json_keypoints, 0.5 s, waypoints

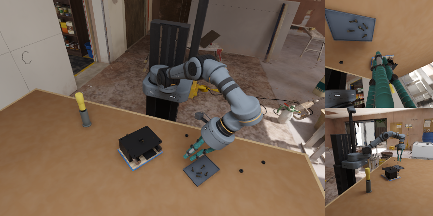R 551 264 125, 1 -42 -91, 98 21 -8, 20. Base. Camera 999 224 704, -76 -16 -63, -26 96 8
{"arm": {"points": [549.6, 314.5, 234.0, 532.0, 260.2, 126.6, 570.7, 268.4, 123.4]}, "base": [0.0, 0.0, 0.000]}

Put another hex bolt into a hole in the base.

{"arm": {"points": [539.0, 324.0, 234.2, 523.4, 276.7, 123.2, 556.6, 297.5, 116.8]}, "base": [0.0, -0.7, 0.000]}
